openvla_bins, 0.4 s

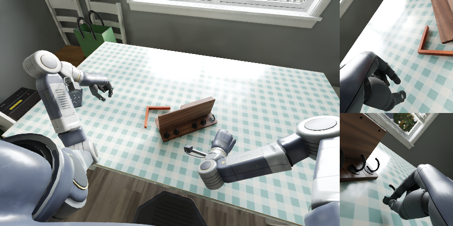R 225 115 644, 28 15 95, 45 -89 0, 0, tips 15 41 124, 17 52 125, 7 44 66, -10 41 59, -21 41 54. L -279 -72 616, 0 60 80, -71 57 -42, 5, tips 15 -32 125, 16 -61 125, 6 -44 74, -10 -40 66, -22 -39 59. Base. Head 15 53. Camera 620, 0 -60 -80

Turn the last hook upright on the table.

117 137 131 137 128 119 1 128 128 128 128 128 128 128 128 128 128 128 128 128 128 128 128 128 128 128 128 128 14 128 128 128 128 128 128 128 128 128 128 128 128 128 128 128 128 128 128 128 128
